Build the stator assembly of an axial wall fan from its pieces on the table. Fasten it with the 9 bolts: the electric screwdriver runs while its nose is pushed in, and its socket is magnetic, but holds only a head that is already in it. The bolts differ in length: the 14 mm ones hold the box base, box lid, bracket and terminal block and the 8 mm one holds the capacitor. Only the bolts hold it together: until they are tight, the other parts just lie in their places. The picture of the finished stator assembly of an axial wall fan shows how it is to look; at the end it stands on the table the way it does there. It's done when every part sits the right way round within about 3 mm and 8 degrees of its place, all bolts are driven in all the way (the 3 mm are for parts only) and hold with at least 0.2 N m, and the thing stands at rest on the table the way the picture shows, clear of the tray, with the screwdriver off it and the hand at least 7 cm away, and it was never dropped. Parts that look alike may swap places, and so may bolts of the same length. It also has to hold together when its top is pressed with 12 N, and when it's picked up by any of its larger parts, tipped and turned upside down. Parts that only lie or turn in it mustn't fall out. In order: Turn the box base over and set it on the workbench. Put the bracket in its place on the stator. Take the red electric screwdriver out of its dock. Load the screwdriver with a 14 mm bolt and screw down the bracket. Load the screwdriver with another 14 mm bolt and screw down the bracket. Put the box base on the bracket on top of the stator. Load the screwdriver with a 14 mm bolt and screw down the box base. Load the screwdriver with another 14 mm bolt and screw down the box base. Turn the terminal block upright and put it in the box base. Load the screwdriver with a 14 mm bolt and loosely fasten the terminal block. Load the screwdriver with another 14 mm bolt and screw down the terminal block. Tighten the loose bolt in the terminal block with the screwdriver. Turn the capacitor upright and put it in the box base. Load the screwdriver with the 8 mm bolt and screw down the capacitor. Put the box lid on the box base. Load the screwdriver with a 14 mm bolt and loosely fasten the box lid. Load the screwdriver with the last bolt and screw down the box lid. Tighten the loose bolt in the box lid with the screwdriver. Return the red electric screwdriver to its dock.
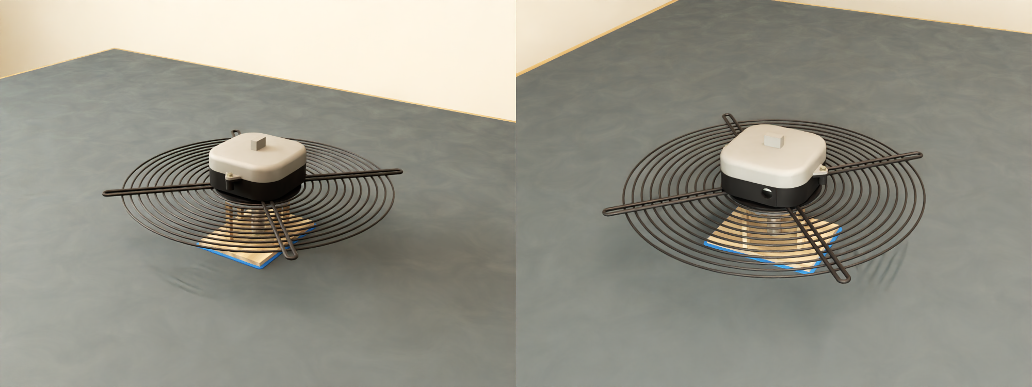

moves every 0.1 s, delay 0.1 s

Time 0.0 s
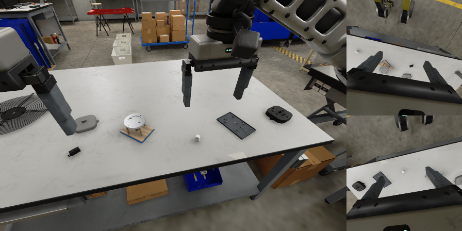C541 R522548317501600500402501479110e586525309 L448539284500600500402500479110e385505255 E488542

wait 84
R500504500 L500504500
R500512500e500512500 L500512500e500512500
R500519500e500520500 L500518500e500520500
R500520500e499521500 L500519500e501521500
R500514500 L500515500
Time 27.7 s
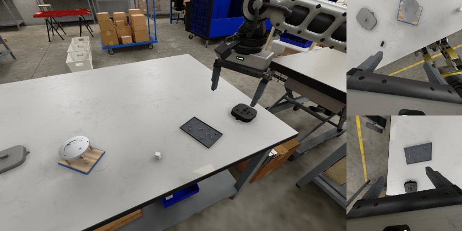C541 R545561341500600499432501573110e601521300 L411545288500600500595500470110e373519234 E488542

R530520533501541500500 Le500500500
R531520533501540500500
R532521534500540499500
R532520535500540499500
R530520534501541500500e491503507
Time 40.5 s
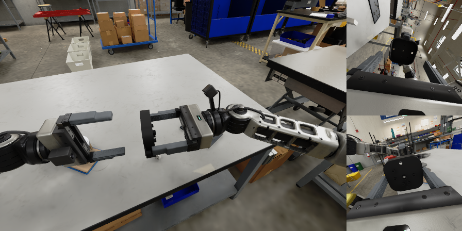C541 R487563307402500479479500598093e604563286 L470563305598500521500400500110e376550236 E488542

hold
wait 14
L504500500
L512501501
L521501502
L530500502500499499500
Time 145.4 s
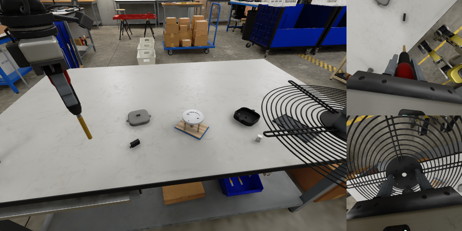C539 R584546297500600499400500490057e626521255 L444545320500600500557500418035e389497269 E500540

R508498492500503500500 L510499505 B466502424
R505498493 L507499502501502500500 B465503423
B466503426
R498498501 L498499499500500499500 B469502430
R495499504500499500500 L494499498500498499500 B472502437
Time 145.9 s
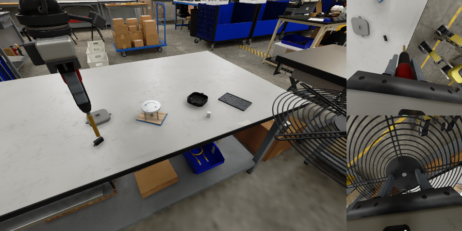C539 R587545294500600499400500494057e628523250 L448545322500600500553500415035e393496273 E500540

R493499507500498500500 L491499497500497500500 B476501445
R490498509500497500500 L487499494500497500500 B480501455
R488498512500496500500 L485500492500496500500 B485501467
R486499514500495499500 L482500491500495500500 B490500479
R484499515500495499500 L480499490500495500500 B497500491
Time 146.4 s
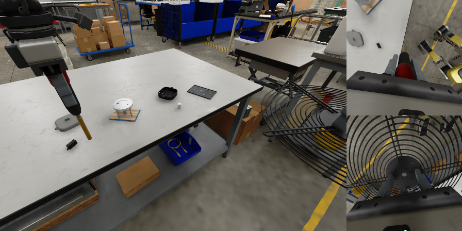C539 R582545299500600499401500488057e627521251 L442545319500600500559500419035e390498270 E500540

R485499514500495500500 L483499490500495500500 B507500495
R489499510 L488500493 B520500492
R497499504 L496500499 B533499485
R504499499 L504500504499501500500 B544499479
R507499495499502500500 L508499506499502500500 B553499474
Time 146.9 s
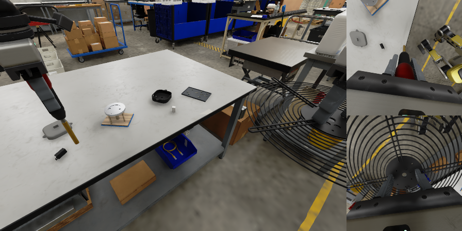C539 R578546303500600499401500483057e624520256 L436545316500600500563500422035e385501261 E500540

R506498494 L507499506500502500500e506493505 B559498471
R504498496500502500500 L505499504500502500500 B562498470
R503499497 L504499502 B562498471
B558499472
R499498500 L499499499 B552499475
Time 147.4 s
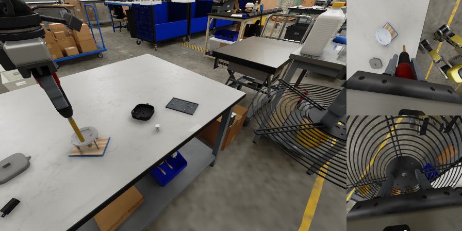C539 R580546301500600499401500486057e625520252 L439546317500600499560500420035e387499262 E500540

R498498501500499500500 L497498497 B542499479
R496498503500498500500 L495498495501498500500 B531499485
R494498504500498500500 L493499493 B518500491
R492497505501498500500 L491499492500498500500
R492498505501497500500 L491499493500497500500 B499500502
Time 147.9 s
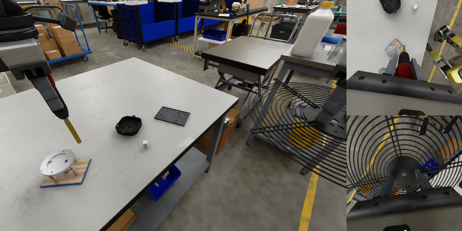C539 R578546303500600498401500483057e625520256 L436546316500600500562500421035e386500264 E500540

R494498504 L493498493 B498500504
R495499504500498500500 L495499496500498500500 B500500506
R496499504 L496499498 B501500508
R497498503500499500500 L496499498500499500500 B501500510
R497498502 L497499497500499500500 B501500511
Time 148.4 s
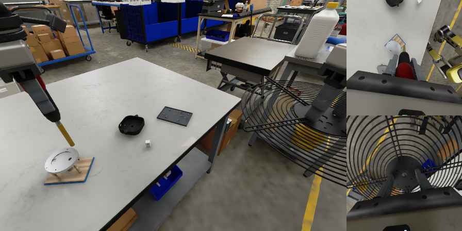C539 R575546305500600499402500480057e623519259 L433546314500600500565500424035e384501263 E500540

R497498501 L497499497 B501500512
R498499502500499500500 L497499498 B500500514
R498498502 L498499498500499500500 B500500515
R498498501 L498499498 B500500516
L498499499 B500500517
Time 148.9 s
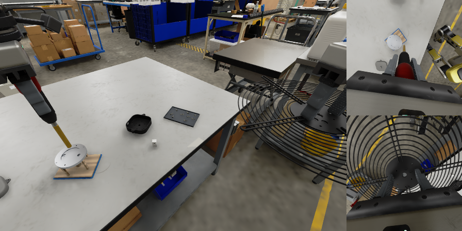C539 R574546307500600499402500479057e623519261 L432546313500600500566500425035e383502262 E500540

R499499501 L499499499 B500500518
L499499498 B501500517
R499498500 L500499499 B501500517
B500500516
R500498499 B500500516
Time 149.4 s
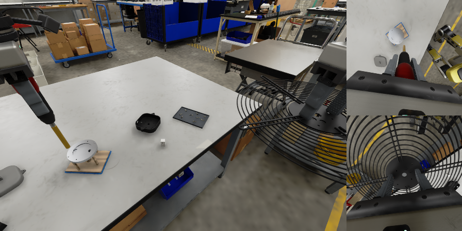C539 R573546307500600499402500479057e622519261 L431546312500600500566500425035e382503261 E500540

R501498498 L500499500 B500500515
L501499501 B500500514
R502498499 L502499501 B500500512
R502498498 L502499501 B500500510
R502499498500501500500 L502499502500501500500 B500500509
